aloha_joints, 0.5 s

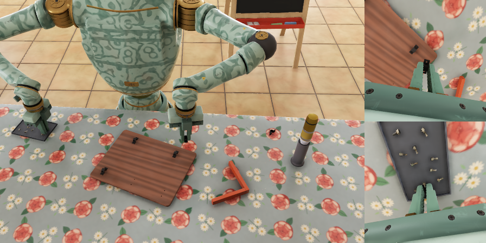R joints 76 72 -94 126 92 -87 4, 371 -313 15, 0 0 -100, -98 19 0, 7. L joints 105 54 -106 116 114 -93 101, 454 245 108, -1 0 -100, -20 98 0, 11. Torso joints 255. Base. Camera 1278 308 1012, -70 -6 -71, -8 100 -1
[1.833, 0.948, -1.844, 2.024, 1.992, -1.616, 1.760, 0.10, 1.334, 1.251, -1.637, 2.193, 1.611, -1.517, 0.065, 0.06, 0.255, 0.000, 0.000, 0.000]

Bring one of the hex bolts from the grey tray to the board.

[1.745, 0.574, -1.760, 1.662, 2.016, -1.621, 1.419, 0.05, 1.333, 1.250, -1.638, 2.192, 1.610, -1.515, 0.062, 0.08, 0.256, 0.000, 0.000, 0.000]
